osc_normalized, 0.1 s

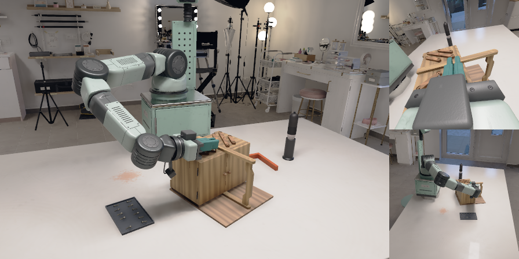R 413 -14 191, -22 97 -13, 97 22 -1, 6. Camera 1160 -374 549, -87 35 -35, 37 93 2

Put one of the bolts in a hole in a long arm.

[0.000, 0.000, -0.005, 0.000, 0.000, 0.000, 1.00]
